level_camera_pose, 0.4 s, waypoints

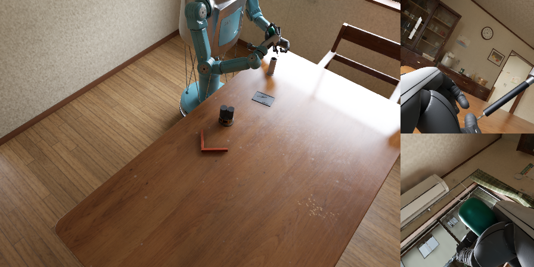R 398 937 1475, 6 -38 92, 89 -39 -22, 0, tips 11 39 123, 18 44 122, 6 42 75. L 472 1124 1478, -40 18 -90, -86 28 44, 3, tips 18 -34 106, 18 -61 107, 6 -43 74. Base. Camera 2031, 1 79 61, 100 -1 0
R600734619506462592589461478000t500500500i500500500m500500500 L618781619460518410414528544003t500500500i500500500m500500500 B500500500

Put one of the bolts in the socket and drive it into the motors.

R599734619506462592589461478000t508533484i505477485m500500497 L620780624460518410414528544004
